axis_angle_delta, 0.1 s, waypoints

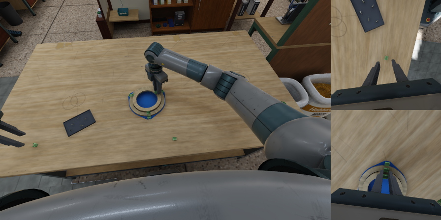R 643 -20 40, 1 -1 -100, -83 -55 0, 19. L 398 614 90, 0 1 -100, -96 -27 0, 44. Camera 121 -5 701, 50 -6 -86, -11 -99 0

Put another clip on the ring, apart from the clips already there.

right position: 0.0 0.1 -0.2; rotation: 0.66 -0.74 -0.10 0.1; gripper: 1.0
left position: 0.0 0.0 0.0
